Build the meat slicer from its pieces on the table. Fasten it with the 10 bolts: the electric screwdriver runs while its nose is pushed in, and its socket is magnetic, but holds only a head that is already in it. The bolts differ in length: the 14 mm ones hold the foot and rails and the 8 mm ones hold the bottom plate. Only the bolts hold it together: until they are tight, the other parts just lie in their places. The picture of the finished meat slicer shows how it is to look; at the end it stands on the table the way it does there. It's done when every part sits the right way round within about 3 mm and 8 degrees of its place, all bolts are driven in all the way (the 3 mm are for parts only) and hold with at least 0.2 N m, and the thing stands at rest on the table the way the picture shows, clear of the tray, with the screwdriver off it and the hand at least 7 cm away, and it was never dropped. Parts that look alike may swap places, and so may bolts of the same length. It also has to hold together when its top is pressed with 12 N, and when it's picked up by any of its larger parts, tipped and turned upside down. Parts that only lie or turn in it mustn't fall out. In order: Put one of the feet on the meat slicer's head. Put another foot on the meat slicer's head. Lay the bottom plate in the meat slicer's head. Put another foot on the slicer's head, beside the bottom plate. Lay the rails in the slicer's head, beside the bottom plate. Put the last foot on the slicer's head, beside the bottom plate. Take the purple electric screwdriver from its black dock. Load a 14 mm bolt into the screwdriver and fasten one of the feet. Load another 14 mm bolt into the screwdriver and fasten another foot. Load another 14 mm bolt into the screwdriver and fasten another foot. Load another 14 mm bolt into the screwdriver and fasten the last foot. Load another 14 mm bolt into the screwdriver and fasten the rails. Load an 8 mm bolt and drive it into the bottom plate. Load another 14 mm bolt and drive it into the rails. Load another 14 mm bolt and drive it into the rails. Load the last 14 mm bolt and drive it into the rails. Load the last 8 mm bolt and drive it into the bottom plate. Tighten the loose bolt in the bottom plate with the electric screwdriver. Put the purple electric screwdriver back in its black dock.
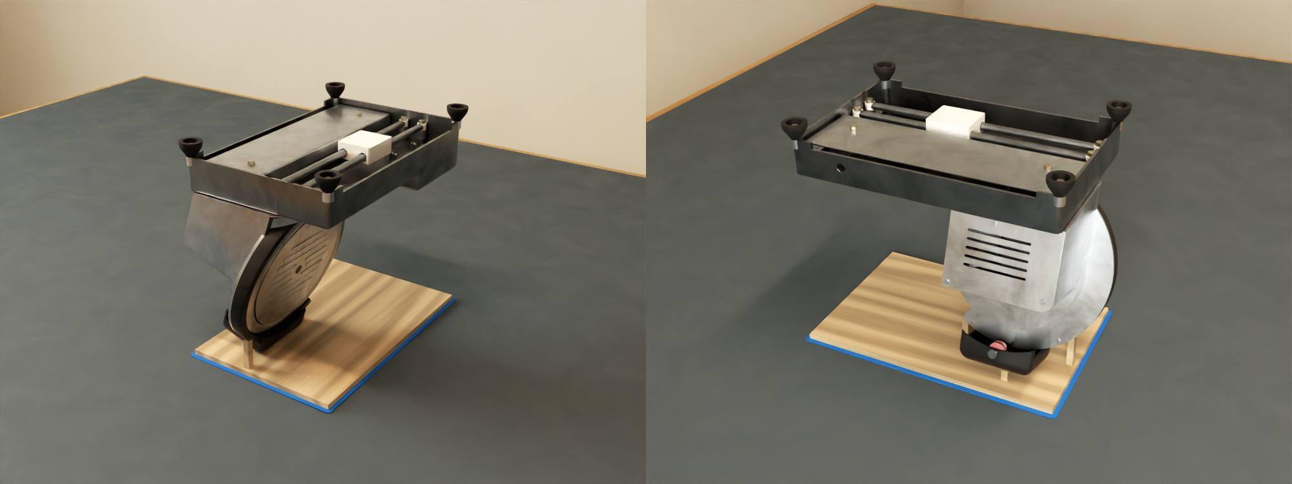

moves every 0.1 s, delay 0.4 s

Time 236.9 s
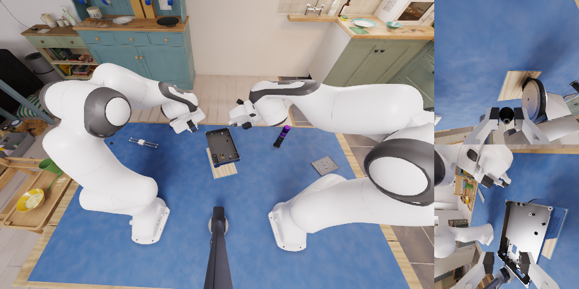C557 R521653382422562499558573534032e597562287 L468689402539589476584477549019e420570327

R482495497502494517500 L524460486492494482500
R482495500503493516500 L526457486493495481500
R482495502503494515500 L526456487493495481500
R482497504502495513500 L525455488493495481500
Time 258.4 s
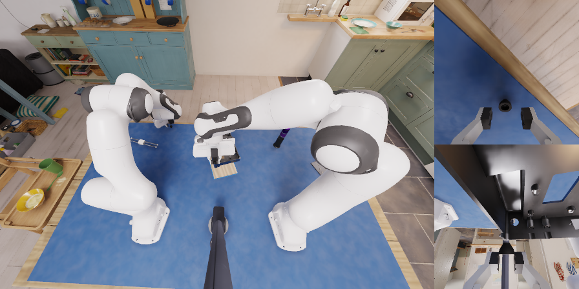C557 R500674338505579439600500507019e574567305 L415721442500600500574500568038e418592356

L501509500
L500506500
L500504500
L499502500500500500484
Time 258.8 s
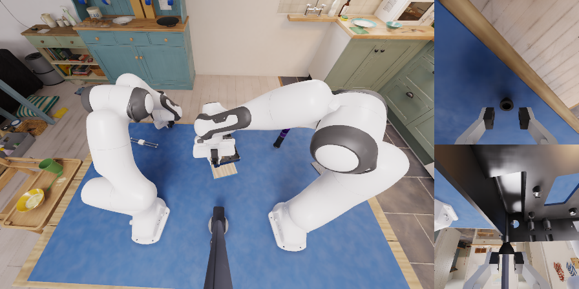C557 R499675337505579439600499507019e574567306 L416723440500600500574500568032e419592356

R500501500 L500501500
hold
hold
hold
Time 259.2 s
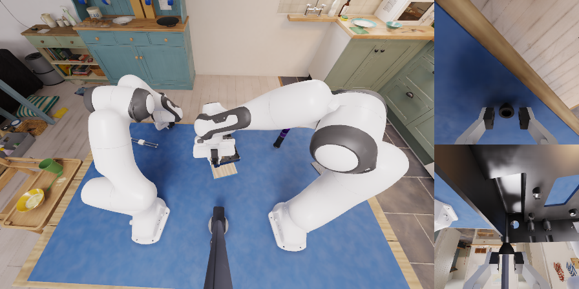C557 R500675337505579439600500507019e574567306 L416725440500600500574500568032e419593357

L500500500500500500495
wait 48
R500501500500500500514
R500501500500500500511
hold
hold
R500498500 L500498500
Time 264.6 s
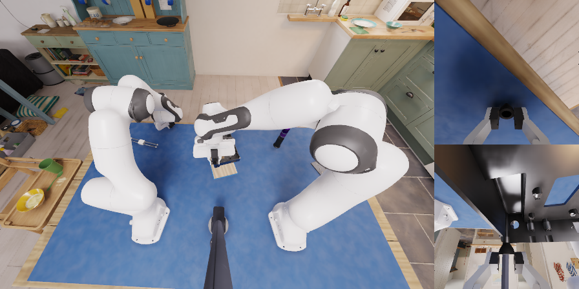C557 R500675337505579439600500507019e574567306 L416725440500600500574500568019e419594357

R500491500 L501489500
R502483502501500500500 L504477498
R512476507504500500500 L513465492
R525475513507500500500 L523460484
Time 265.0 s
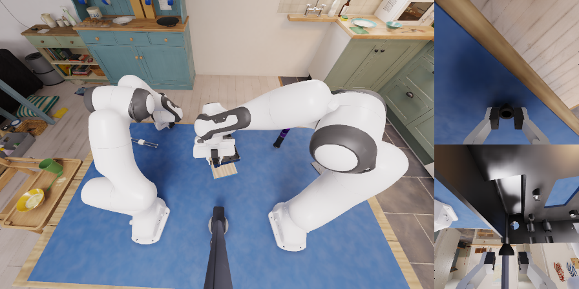C557 R500676337505579439600500507030e574567306 L416725440500600500574500568019e419594357

R537480519509500501500 L531460478
R545488523509500501500 L535463475
R549493526509500500500 L538466473
R550496526509500500500 L539467472
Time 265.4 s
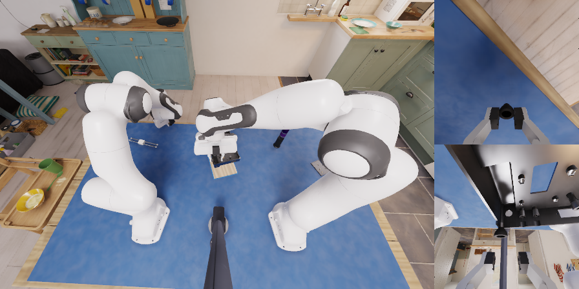C557 R503668339505581442600499507030e577566302 L420714438500600501574499568019e419588352

R550499526510500500500 L540469472
R550501526510500500500 L541470472
R550502526510499500500 L541471471500500501500
R550502527510499500500 L541470471
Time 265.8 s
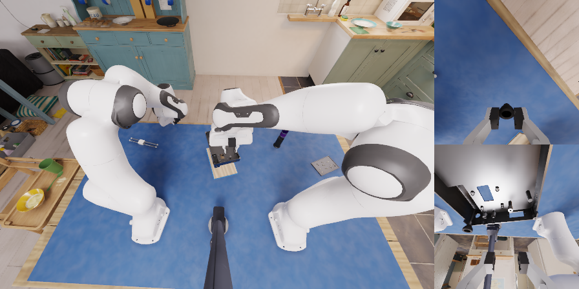C557 R521663349504588453600500507030e585563291 L434699428500600501574499568019e423576338

R550502527510500500500 L541470471
R550502527510500500500 L541471471
R550501526511500500500 L542472470
R550501526511500500500 L542473470
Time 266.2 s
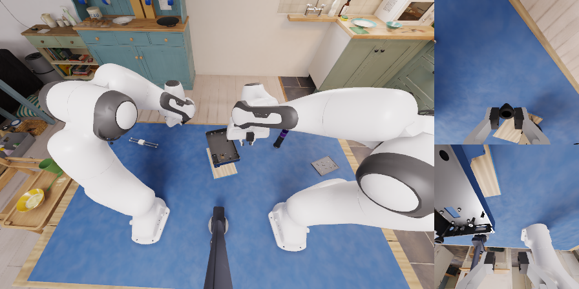C557 R542664360503594466600500508030e591562283 L451687416499600502573500568019e424569324

R550502527510500500500 L543477470
R550502527510500500500 L542483471
R549502526510501500500 L536496475
R547502525510501500500 L527508481
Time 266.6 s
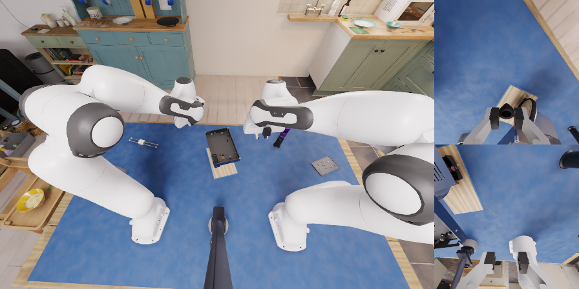C557 R563664370501598479600500508030e594562278 L468675403499600502573500568019e423565312

R539502521508500500500 L514517490
R527501515506500500500 L505517497
R514500508504500500500 L500511500
hold
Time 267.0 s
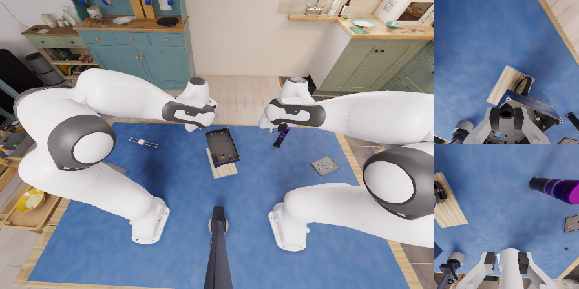C557 R583665381500600492600500507030e596562277 L484670392499600501573500568019e423563305

hold
hold
hold
hold
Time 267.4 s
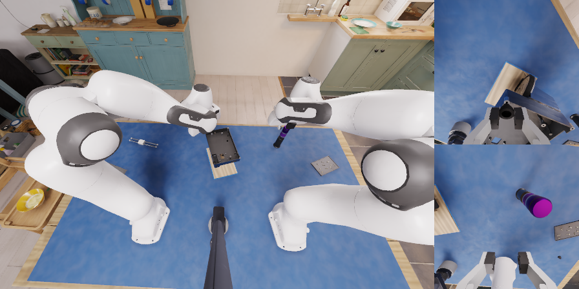C557 R593665386500600499600501508030e597562279 L486675391499600501574500568019e426564308

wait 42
L500501500
L500502500
L500504500
L500504500
hold
hold
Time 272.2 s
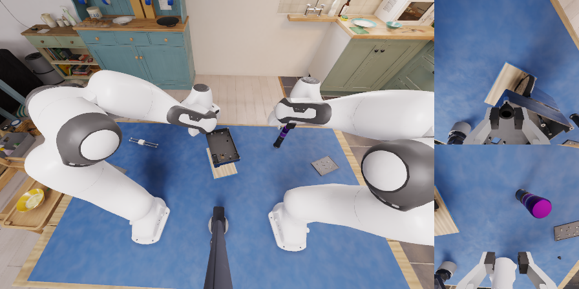C557 R593665386500600500600500507030e596562279 L486676391499600501574500568019e426564308

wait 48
L500500500500500500515
L500500500500500500511
hold
hold
hold
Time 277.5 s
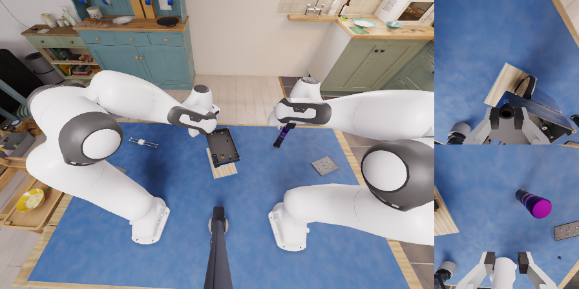C557 R593665386500600500600500507030e596562279 L486677391499600501574500568019e426564309

hold
L500498500
L500492500
L500484503500502500500
L501479511500506500500
L501479521500510500500
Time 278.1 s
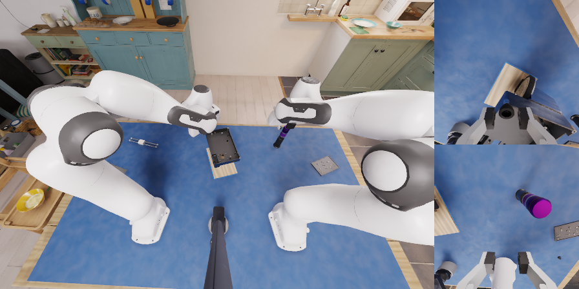C557 R593665386500600500600500507030e596562279 L486677391499600501574500568030e426564309

L501483532499513500500
L501487537499514500500
L501492532499512499500
L501495521500507499500
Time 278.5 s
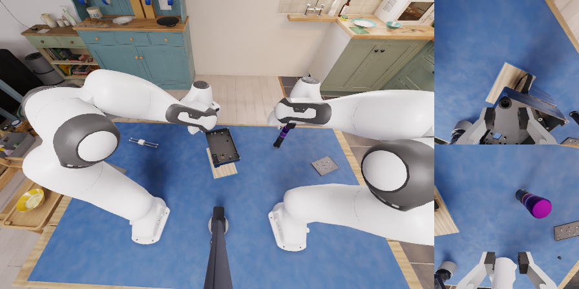C557 R593665386500600500600500507030e596562279 L486671392499600501576500565030e425564307

L500498510500503500500
hold
hold
hold
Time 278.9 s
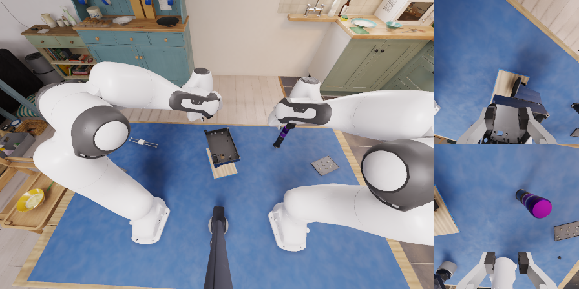C557 R593665386500600500600500507030e596562279 L487665406500600500587500549030e428566314

hold
hold
hold
hold
hold
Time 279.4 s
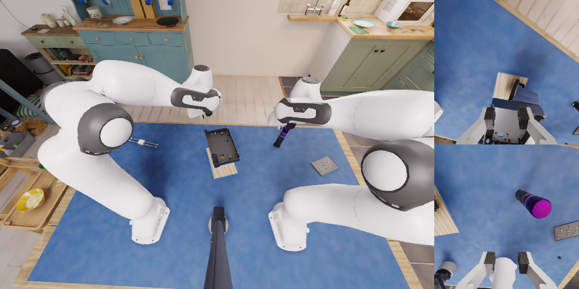C557 R593665386500600500600500507030e596562279 L487665408500600500588500547030e428566316

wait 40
R505501496500502500500 L494500498500499500500
R515502490500506500500 L483501495500497500500
R526504483500510500500 L469502492500494500500
R536506476500514500500 L457503489500491500500
R542507471500517500500 L449503487500490500500
R544506470500518499500 L447503486500490500500
R544506470500518499500 L447503485500490500500
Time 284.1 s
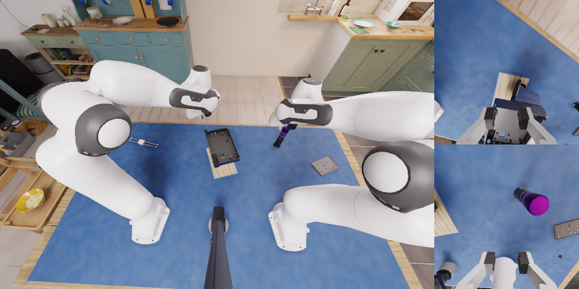C557 R595665385500600500600500504030e597562277 L484665407500600500587500549030e427566314

R545507470500518500500 L447504485500490500500
R545507470500518500500 L447503486500490500500
R544507470499518499500 L447504486499490501500
R544507470499518499500 L447503486499490501500
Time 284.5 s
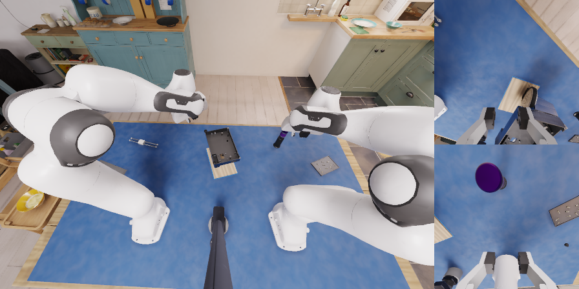C557 R612668374500600500598500481030e596564268 L464666402500600500580500560030e420563305

R545507470500518499500 L447504486499490501500
R545507470500518499500 L447503486500490500500
R544506470499517499500 L447504486500490500500
R539505474499515499500 L447503486500490501500
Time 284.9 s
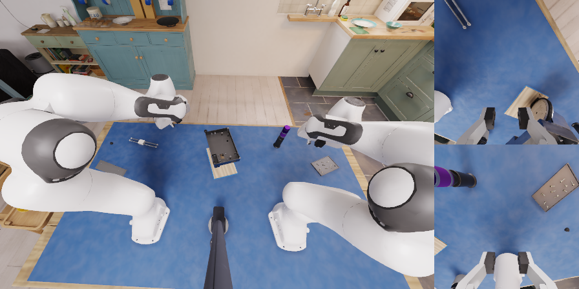C557 R630671361499600500590501457030e594565261 L442668396501600500571499571030e414562294

R530504480500512499500 L447504486499490501500
R519504487500508499500 L447503486500490501500
R509502494 L447504486500489501500
L447503486500489501500
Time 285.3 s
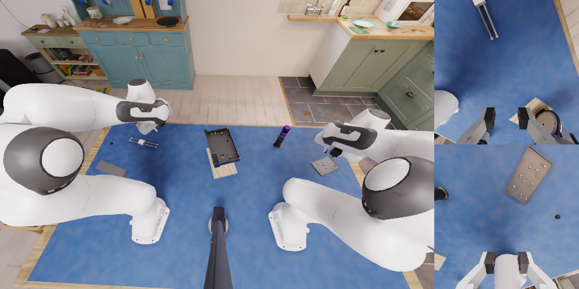C557 R648674348499600500576500435030e591565261 L420669391501600500560499580030e410562286

L447504486499490501500
L446503486500490501500
L446504486500490501500
L446503487500490501500
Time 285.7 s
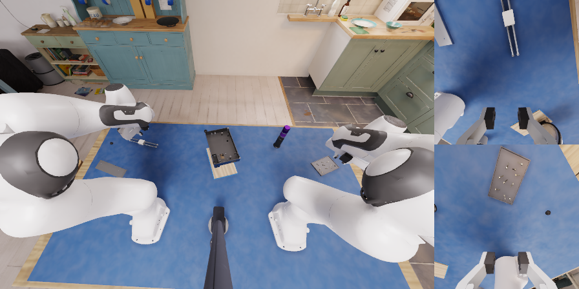C557 R657675342500600500567501426030e591565263 L398671385501600500547499588030e409563281

L447503487499490501500
L447503486500490501500
L446504486500490501500
L452504488500491501500
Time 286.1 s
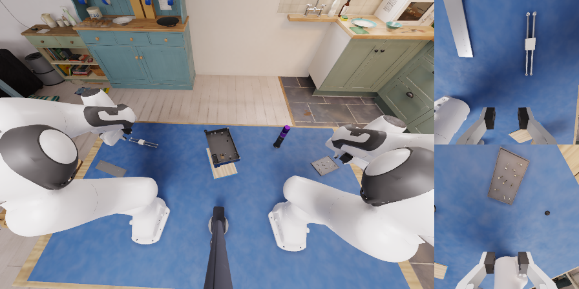C557 R657675342500600500568500426030e591565263 L376673379501600500534499594030e408563280

L463503491499493501500
L477501495500495501500
L489500498
hold
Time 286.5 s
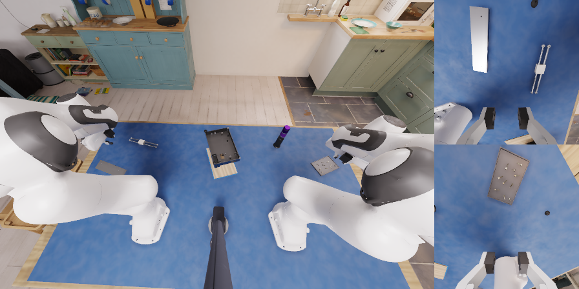C557 R657675342500600500568500426030e591565263 L354674373500600500520500598030e406563285

hold
hold
Re493498507 Le507499508
hold
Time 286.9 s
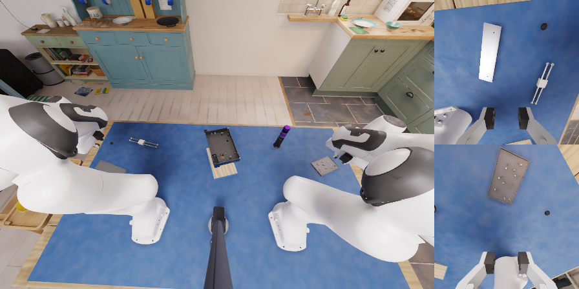C557 R657675342500600500568500426030e591565263 L343675370500600500513500599030e405562289

hold
hold
hold
hold
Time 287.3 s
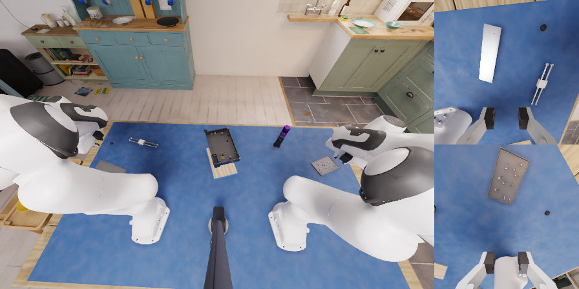C557 R657675343500600500568500426030e590565264 L343675370500600500513500599030e406562290

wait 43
R501501498500500500508 L499502499500500499536
R506507492499500501500 L498508496499501497500
R511515484498500502500 L497517492499502495500
R517524475497500503500 L495527488498504493500
R521529469497501504500 L494534484498505491500
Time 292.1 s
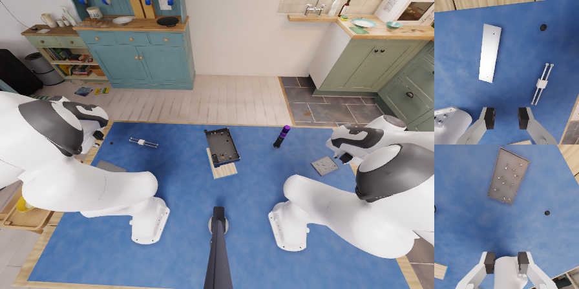C557 R657675342500600500568500426030e589564265 L343675370500600500513500599030e407562291

R523532466496501504500 L494538483498506489500
R524532465496500504500 L493538482498506489500
R523532465496500504500 L493539482497506489500
R523534467496500503500 L493539483497505489500
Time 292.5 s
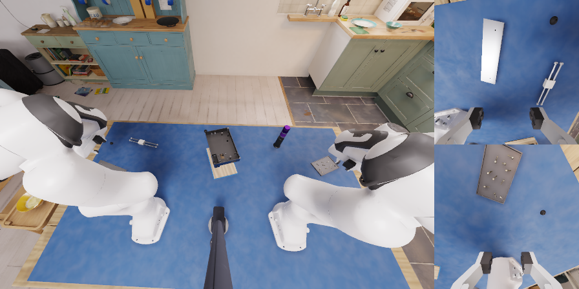C557 R662682335497600497568500427038e592563269 L341683366508600498517501598066e404563296

R521537469496501503500 L494541485498505489500
R519539471496501503500 L495540487498505490500
R516541477496500503500 L496538490498505490500
R512541484496500502500 L498534494498504492500
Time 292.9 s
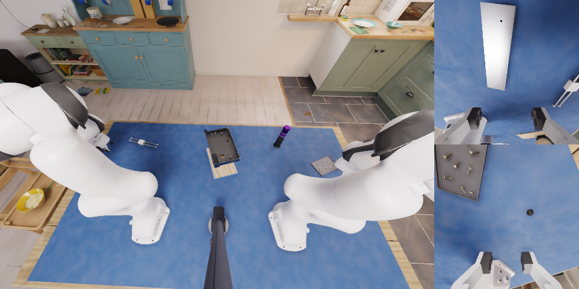C557 R672696320490599492568501426038e603562280 L338699359524597493526501596066e397566311

R506535492498500501500 L499527497499502495500
R502525497499500500500 L500518499
R500512500 L499509500500500500500
R500504500
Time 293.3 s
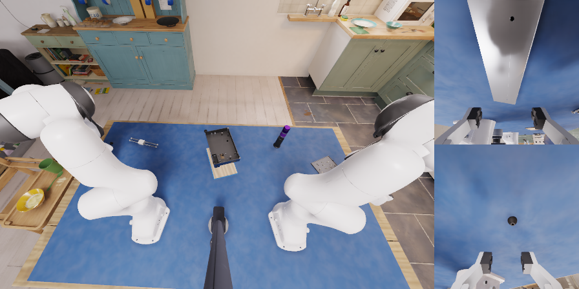C557 R679712310484598486568501426038e619567299 L337716354537592487534499594066e387575328

hold
hold
R500500501
hold
